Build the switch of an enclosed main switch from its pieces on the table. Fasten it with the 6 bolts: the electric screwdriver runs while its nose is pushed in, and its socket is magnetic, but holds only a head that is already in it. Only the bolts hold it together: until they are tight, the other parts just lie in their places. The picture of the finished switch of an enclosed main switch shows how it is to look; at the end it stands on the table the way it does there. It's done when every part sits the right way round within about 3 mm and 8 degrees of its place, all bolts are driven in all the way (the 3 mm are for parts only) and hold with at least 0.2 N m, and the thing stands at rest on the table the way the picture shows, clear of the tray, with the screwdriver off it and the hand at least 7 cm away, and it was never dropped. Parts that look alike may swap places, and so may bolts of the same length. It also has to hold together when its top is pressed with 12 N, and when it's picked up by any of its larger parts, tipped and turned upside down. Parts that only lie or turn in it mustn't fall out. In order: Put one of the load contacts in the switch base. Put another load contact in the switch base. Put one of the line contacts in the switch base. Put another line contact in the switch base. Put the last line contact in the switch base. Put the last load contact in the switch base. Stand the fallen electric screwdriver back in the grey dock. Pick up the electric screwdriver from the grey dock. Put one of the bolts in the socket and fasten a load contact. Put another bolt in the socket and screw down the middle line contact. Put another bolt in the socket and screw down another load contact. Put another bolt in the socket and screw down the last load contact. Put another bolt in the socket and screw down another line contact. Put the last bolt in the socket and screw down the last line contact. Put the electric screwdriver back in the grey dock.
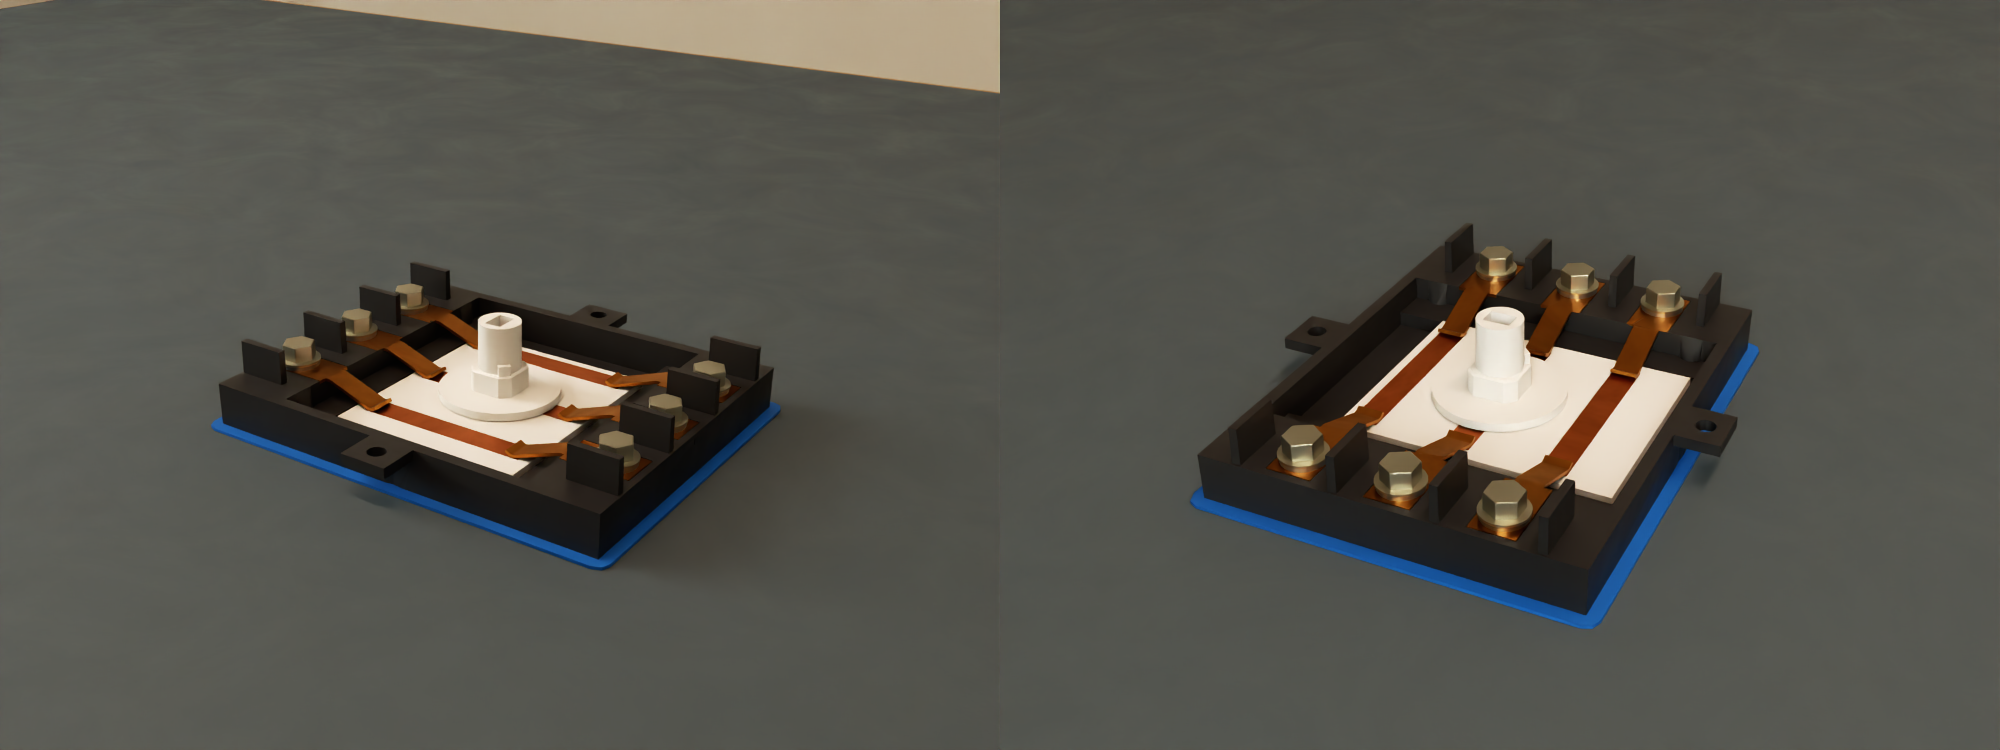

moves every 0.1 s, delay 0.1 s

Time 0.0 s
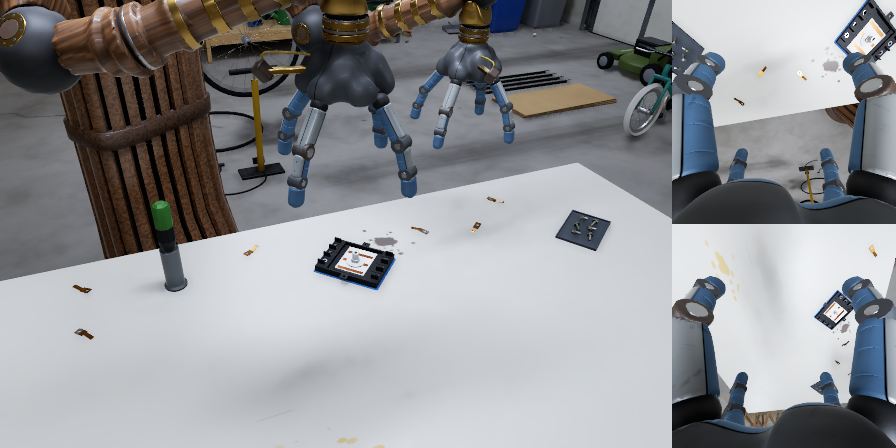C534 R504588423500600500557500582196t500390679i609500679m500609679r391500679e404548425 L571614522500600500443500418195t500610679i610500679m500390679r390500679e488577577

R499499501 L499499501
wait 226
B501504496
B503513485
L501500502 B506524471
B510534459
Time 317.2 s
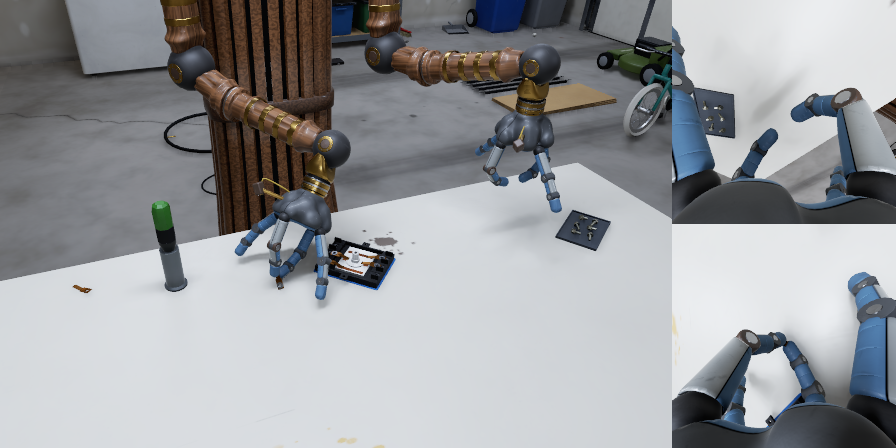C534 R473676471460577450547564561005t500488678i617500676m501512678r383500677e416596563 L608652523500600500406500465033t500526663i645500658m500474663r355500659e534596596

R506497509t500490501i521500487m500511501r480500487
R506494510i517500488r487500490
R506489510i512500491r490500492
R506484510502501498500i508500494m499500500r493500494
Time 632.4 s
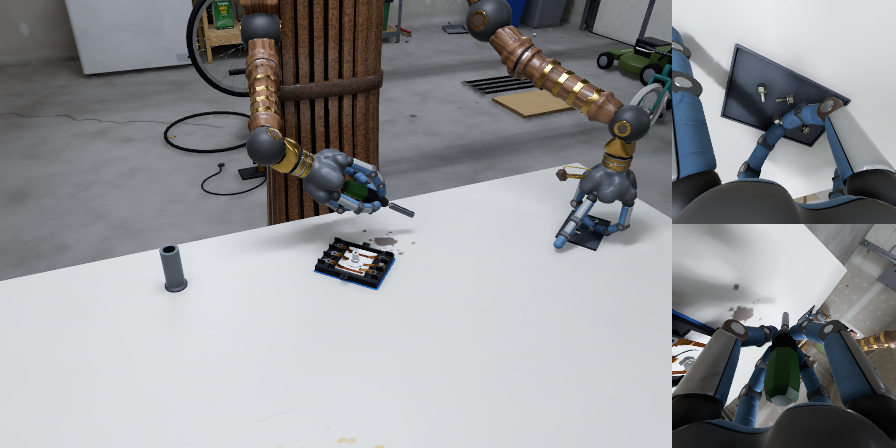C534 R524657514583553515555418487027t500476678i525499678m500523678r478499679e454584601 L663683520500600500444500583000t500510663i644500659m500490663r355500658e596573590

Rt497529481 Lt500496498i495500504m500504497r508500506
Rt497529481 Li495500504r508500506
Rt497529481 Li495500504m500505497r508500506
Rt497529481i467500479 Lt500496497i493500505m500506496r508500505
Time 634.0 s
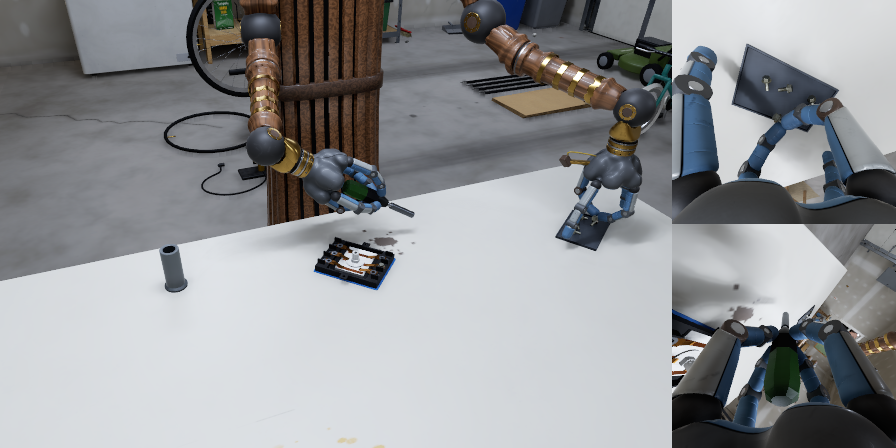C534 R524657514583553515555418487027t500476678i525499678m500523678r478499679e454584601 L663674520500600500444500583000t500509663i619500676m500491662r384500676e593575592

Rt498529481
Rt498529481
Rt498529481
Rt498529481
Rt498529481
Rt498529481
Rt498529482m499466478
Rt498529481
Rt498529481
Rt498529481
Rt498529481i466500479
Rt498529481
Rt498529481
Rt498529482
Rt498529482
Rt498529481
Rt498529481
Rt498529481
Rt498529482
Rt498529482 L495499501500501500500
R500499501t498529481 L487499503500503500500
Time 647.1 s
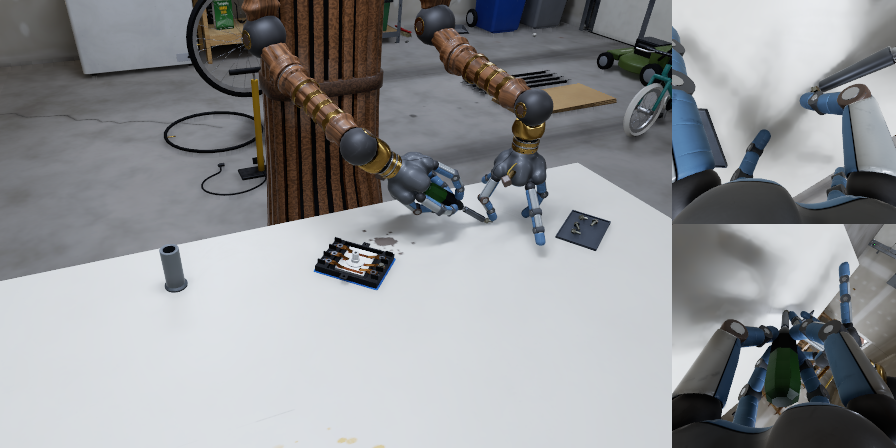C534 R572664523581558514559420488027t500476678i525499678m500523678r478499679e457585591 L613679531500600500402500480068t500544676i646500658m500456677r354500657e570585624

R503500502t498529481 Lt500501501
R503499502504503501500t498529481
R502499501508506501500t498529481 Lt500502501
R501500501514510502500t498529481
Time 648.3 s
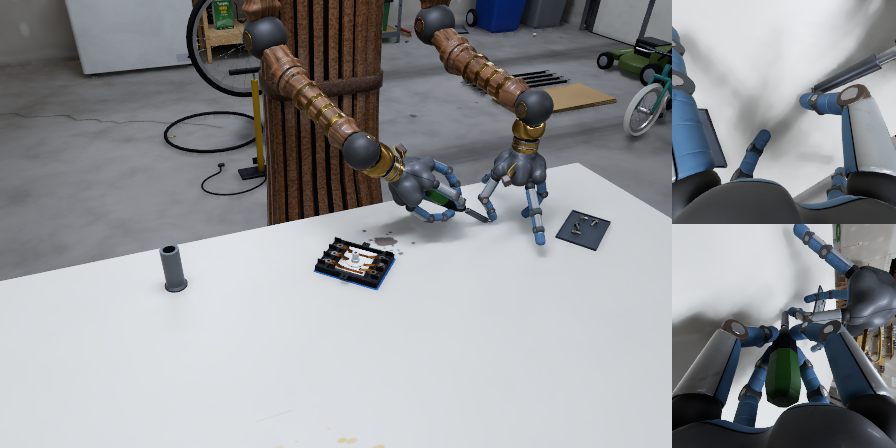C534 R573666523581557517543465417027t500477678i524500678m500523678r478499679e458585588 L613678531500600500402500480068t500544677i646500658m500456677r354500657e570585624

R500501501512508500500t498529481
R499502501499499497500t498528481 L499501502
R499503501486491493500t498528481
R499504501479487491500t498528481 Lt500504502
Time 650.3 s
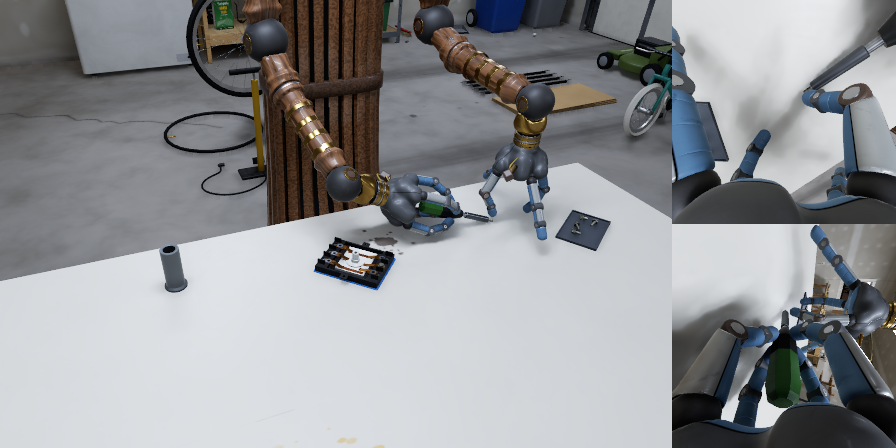C534 R571671523591538518540435436027t500477677i524500678m500523678r478500679e459585582 L615675534500600500402500480072t500548678i646500658m500456677r354500657e569585626

R495488500499499505500t498528482 L504494503t500497499
R494485499498500506500t498528482 L502496501
R494483500498500507500t498528482
R494482499499500508500t498528482
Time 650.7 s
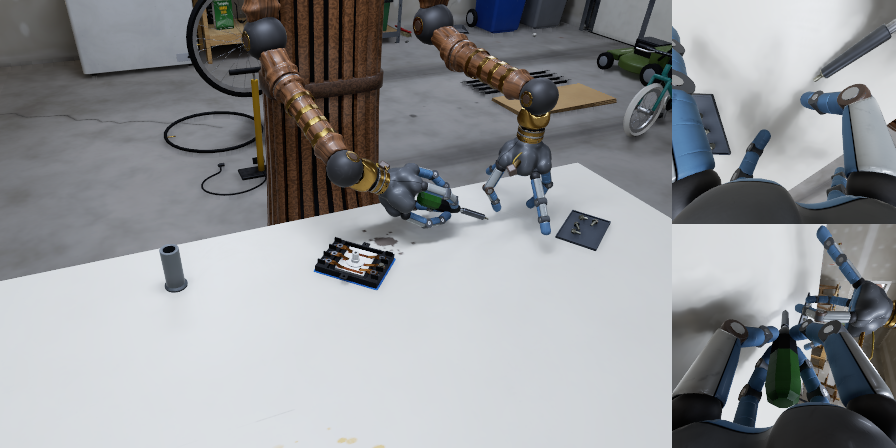C534 R569665522586547517547437437027t500477677i524500678m500523678r478500679e457585589 L616673534500600500402500480070t500545677i646500658m500456677r354500657e569585626

R495484499499500507500t498528482m500465477
R497490500t498528482
R499496501t498528482
R499498500500500500500t498528482
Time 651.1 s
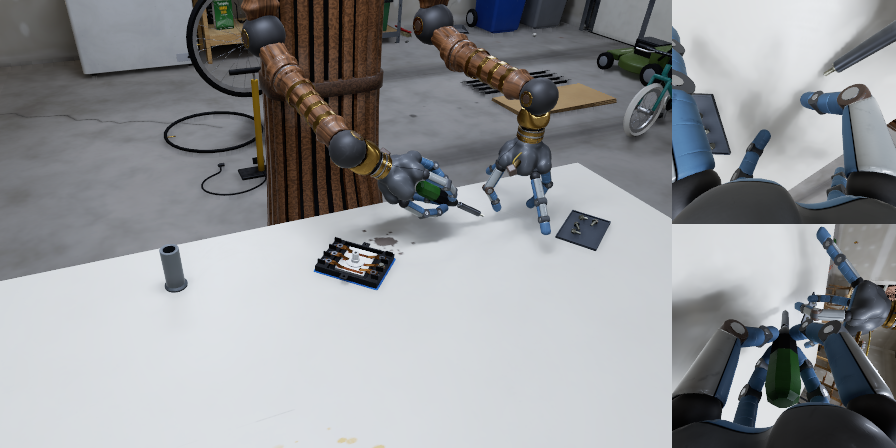C534 R567661522583553517550440438027t500477677i524500678m500523678r478500679e457585592 L616673534500600500402500480070t500545677i646500658m500456677r354500657e569585626

Rt498528482
Rt498528482
Rt498528482
Rt498528482
Rt498528482
Rt498528482
Rt498527482
Rt498527482
Rt498527482
Rt498527483
Rt498527483
Rt498527483
Rt498527483
Rt498527483
Rt498527483
Rt498527483
Rt498527483
Rt498527483
Rt498527483
Rt498527483
Rt498527483
Rt498527483
Rt498527483
Rt498527483
Rt498527483m501465477
Rt498527483
Rt498527483
Rt498527483
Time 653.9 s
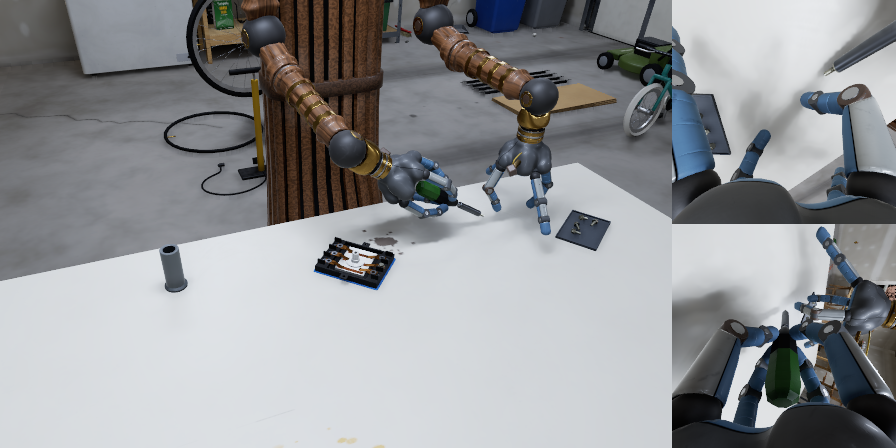C534 R567661522583553517551440438027t500477678i525499678m500523678r478500679e457585592 L616673534500600500402500480070t500545677i646500658m500456677r354500657e569585626

Rt498527483
Rt498527483
Rt498527483
Rt498527483
Rt498527483
Rt498527483
Rt498527483
Rt498527483
Rt498527483
Rt498527483
Rt498527483
Rt498527483i464499476
Rt498527483
Rt498527483
Rt498527483
Rt498527483
Rt498527483m500465476
Rt498527483
Rt498527483
Rt498527483
Rt498527483
Rt498527483
R495496499499500501500t498527483 L501499500500504500500
R489493497499501502500t498527483e502500508 L503499500500509500500t500498498m500502498
R480489494498501505500t498527483 L505499498500517500500t500497499i499500500m500504499r501500501
R472484491496501507500t498527483 L508499497500525500500t500492497i495500504m500511496r503500503
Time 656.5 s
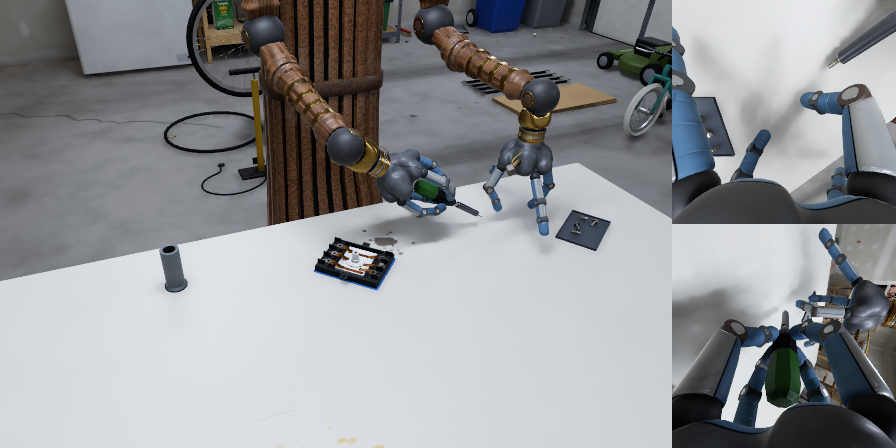C534 R564660521582555515552441438027t500477678i525499678m500523678r478500679e457585596 L617673534500600500400500490067t500544676i646500658m500457676r354500657e569585625

R465481489495501509500t498527483 L511499495500532500500t500486494i492500506m500520491r506500505
R459480487495502511500t498527483 L513499495500537500500t500482491i492500506m500526487r509500508
R456480485494502512500t498527483 L515499495499539499500t500484491i492500506m500523487r508500506
R455482485494502512500t498527483 L515499495499540499500t500488492i493500505m500517489r507500505
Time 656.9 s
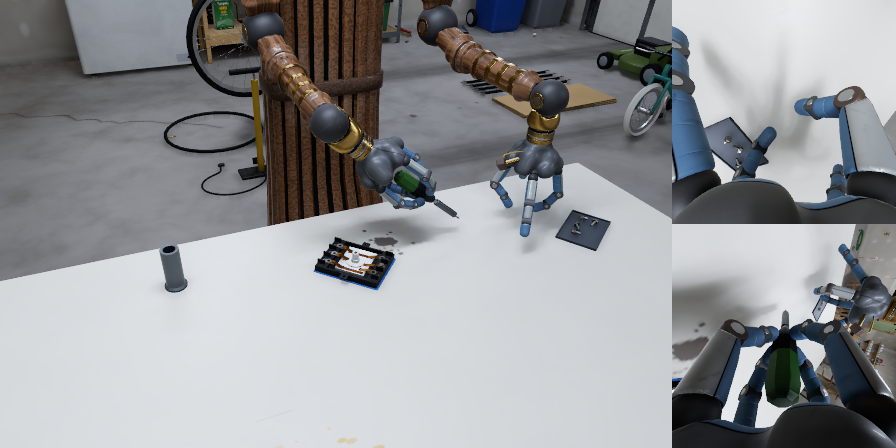C534 R547652515573568508559444441027t500477678i525499678m500523678r478500679e455584604 L623673531500600500409500542029t500527669i638500663m500478667r360500663e572585620

R455485485494502512500t498527483 L514498495500540500500t500495495i498500502m500505494r502500501
R455488485494502513500t498526483 L514498494500540500500t500502498i505500496m500493499r495500496
R454489483494502513500t498526484 L513499494500540499500t500511501i510500493m500481504r489500492
R453489483494502512500t498526484 L514498494500540499500t500502500i510500493m500491504r490500492
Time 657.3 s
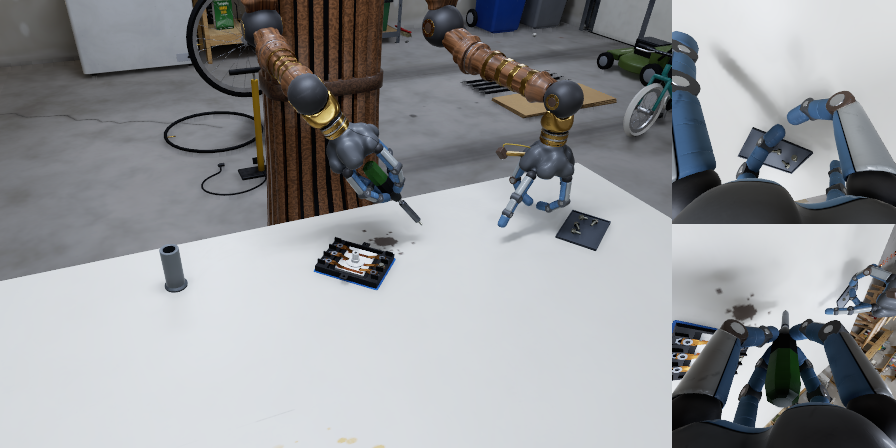C534 R527646507559581499567451444027t500477678i525499678m500523678r478500679e454583608 L629673529500600500451500587017t500521663i637500665m500485659r362500664e575584615

R453490483494502513500t498526484 L514498495500539500500t500502500i507500494m500493503
R453493483494502513500t498526484m500464476 L514499495500539500500t500499499m500498501
R455495483494502512500t498526484 L514499494500540499500i502500498
R457497484494502512500t498526484e502500500 L514499494500540499500t500498499i503500497m500501500
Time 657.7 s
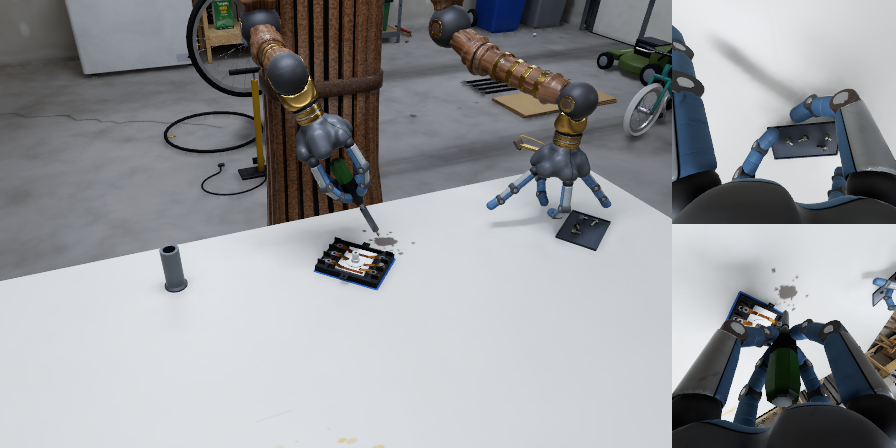C534 R506644499543590489574459446027t500477678i525499678m500523678r478500679e453583609 L636673526499600500512500599031t500525663i642500661m500475663r354500658e579583610

R464499488495502510500t498527484 L515499494500540500500t500497498m500504498r501500501
R474499492496501507500t498527484 L515499495500540500500t500494497i500499500m500508496r505500504
R485499495497501505500t498527483 L514498495499539499500t500492495i498500502m500513492r507500506
R493499498t498527483 L514499495499539499500t500490493i495500504m500516489r508500506
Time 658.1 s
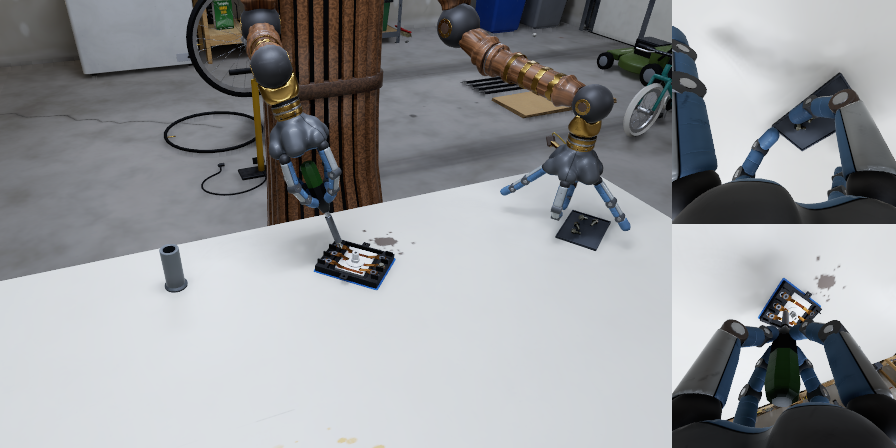C534 R492644494531593482577465447027t500476678i525499678m500523678r478500679e453583609 L643673524499600501568500573022t500521661i641500662m500479661r357500660e583581606

Rt498527483 L514498494500539500500t500489493i493500505m500516489r508500506
Rt498527483 L513498495500538500500t500491495i492500506m500513492r508500506
R499499500t498527483 L511498496500532499500t500494498i494500504m500507497r508500505
Rt498527483 L508498497500525499500t500496500m500505500r508500505
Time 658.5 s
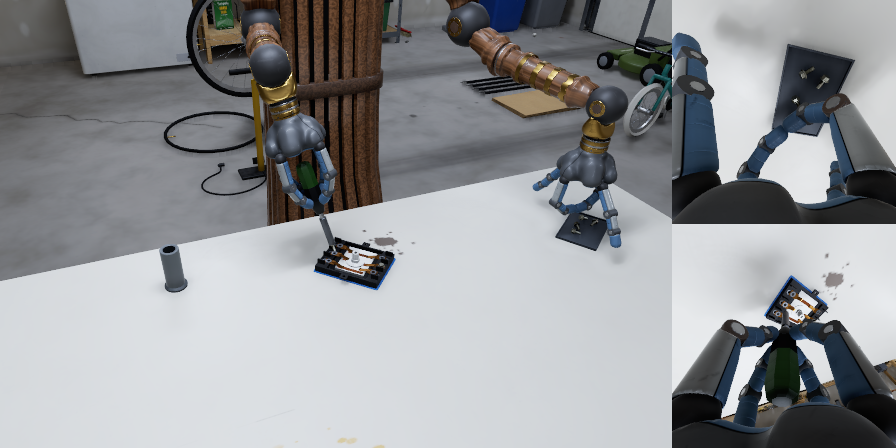C534 R491644493529594481577465447027t500476678i525499678m500523678r478500679e453583609 L649673521499600501597500523000t500511655i630500670m500494652r366500667e588579601

Rt498527483 L505498498500516500500t500496500m500503500r508500505
Rt498527483 L502499499499508500500t500506507i512500492m500489510r492500495
Rt498527483 L500499500499503500500i522500483r484500489
Rt498527483
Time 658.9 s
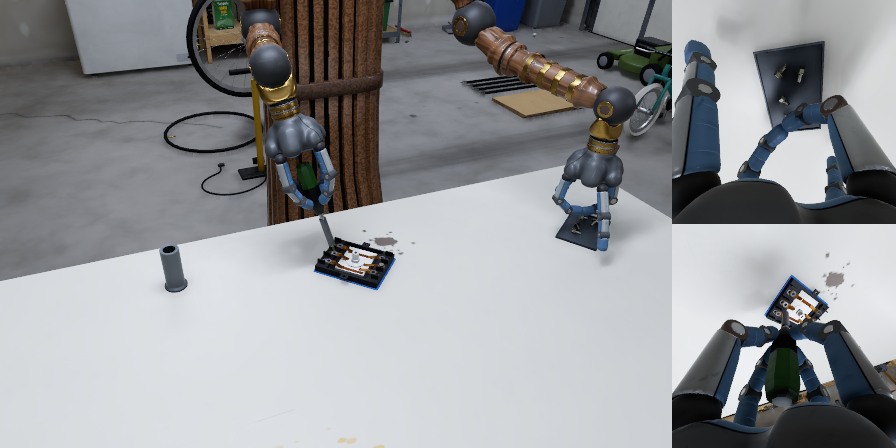C534 R491644493529594481577465447027t500476678i525499678m500523678r478500679e453583609 L651673520500600500600500501002t500512660i630500671m500491658r369500669e590579600

Rt498527483 Li512500490r489500491
Rt498527483
Rt498527484
Rt498527484
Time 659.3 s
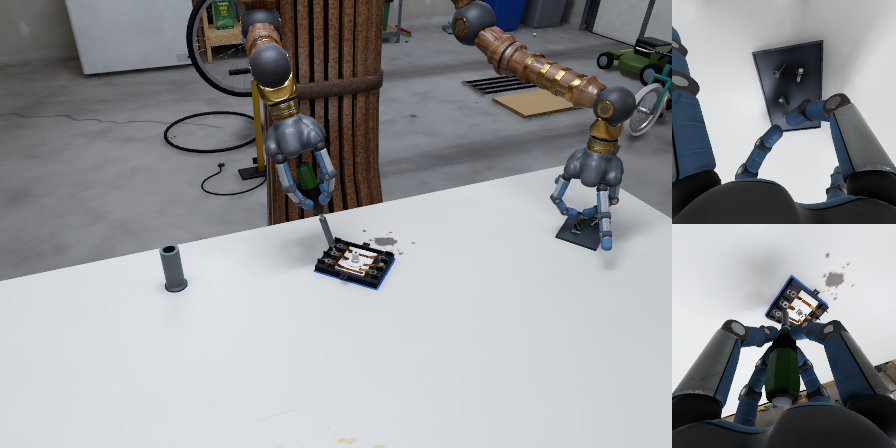C534 R491644493529594481577465447027t500476678i525499678m500523678r478500679e453583609 L651672520500600500600500501013t500516663i646500658m500484663r355500658e590579600

Rt498527484
Rt498527483
Rt498527483
Rt498527483
Rt498527483
Rt498527483
Rt498527483
Rt498527483
Rt498527483
Rt498527483
Rt498527483
Rt498527483
Rt498527483
Rt498527483i464500476
Rt498527484
Rt498527484
Rt498527484
Rt498526483
Rt498527483
Rt498527483
Rt498526484
Rt498526484
Rt498526484
Rt498526484
Rt498526484
Rt498526483
Rt498526483
Rt498526484
Rt498526484
Rt498526484
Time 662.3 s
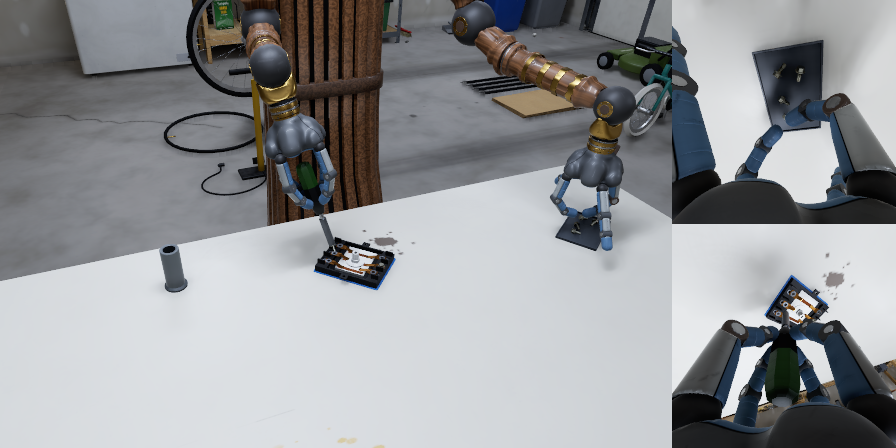C534 R491644493529594481577465447027t500477678i525500678m500523678r478500679e453583609 L651672520500600500600500501013t500516663i646500658m500484663r354500658e590579601

Rt498526484
Rt498526484
Rt498526484
Rt498526484
Rt498526484
Rt498526484
Rt498526484
Rt498526484
Rt498526484
Rt498526484
Rt498526484
R500500503t498526484
R500502504t498526484
R501504505501500500500t498526484
R501505506t498526484
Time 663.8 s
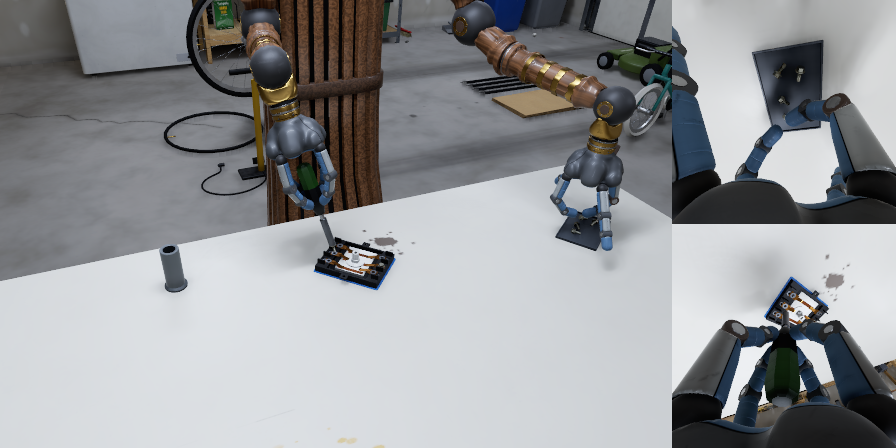C534 R491645494529594482577466447027t500477678i525500678m500523678r478500679e453583610 L651672520500600500600500501013t500516663i646500658m500484663r354500658e590579601

R500504504t498526484
R499503502500501501500t498526484
R499502501t498526484
R499501501500500500500t498526484
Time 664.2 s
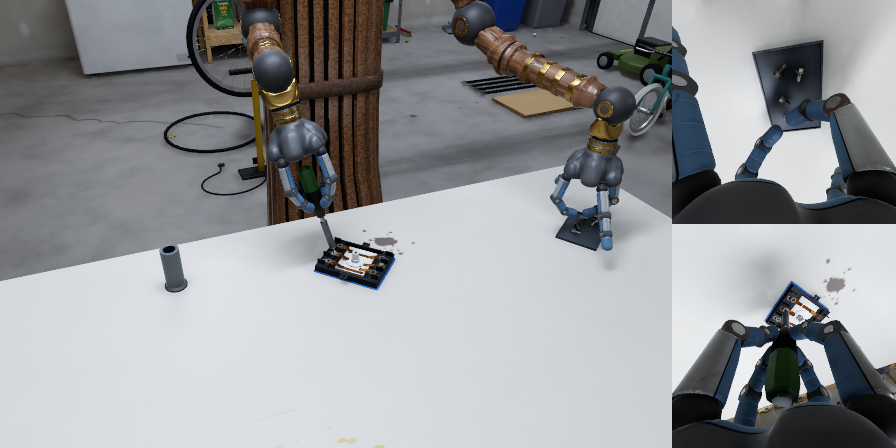C534 R491647495528594482577467446027t500477678i525500678m500523678r478500679e453582611 L651672520500600500600500501013t500516663i646500658m500484663r354500658e590579601

R498500502t498526484
R497500502t498526484
R496499503t498526484
R495499503t498526483m500464475
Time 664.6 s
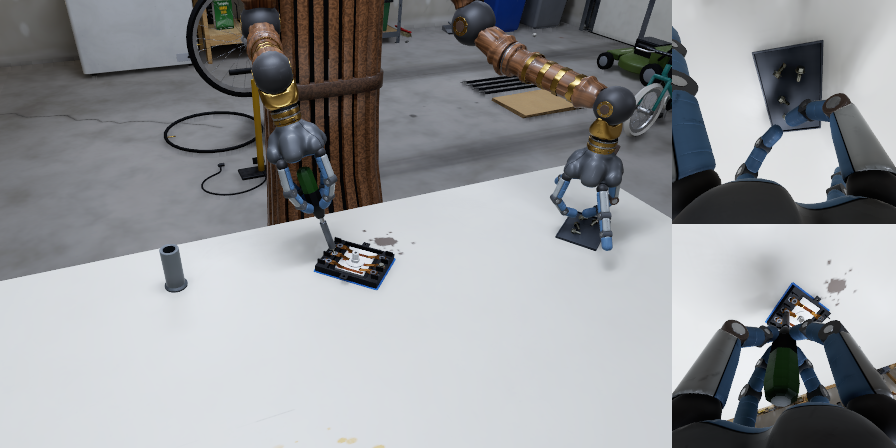C534 R491648496529594482577466446027t500477678i525500678m500523678r478500679e453582611 L651672520500600500600500501013t500516663i646500658m500484663r354500658e590579601

R495499503t498526483
R496499503t498526484
R497498502t498526484
R497498501t498526484
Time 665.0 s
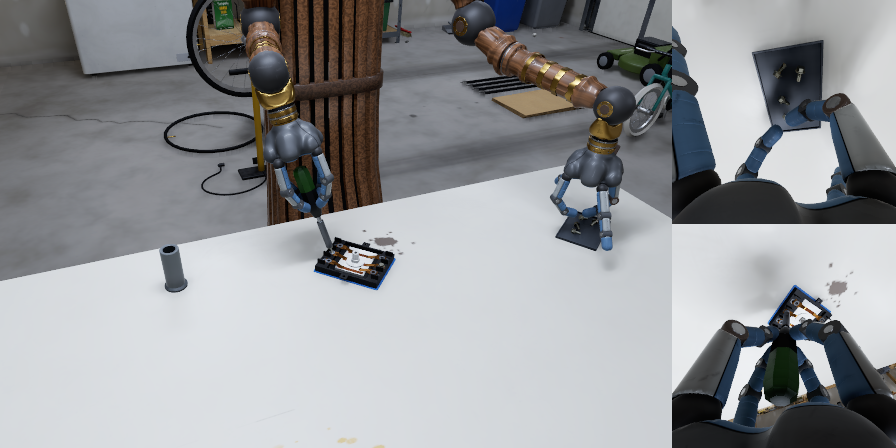C534 R489648497529594482577466446027t500477678i525500678m500523678r478500679e453582613 L651672520500600500600500501013t500516663i646500658m500484663r354500658e590579600

R498498500t498526484
Rt498526484
Rt498526484
Rt498526484
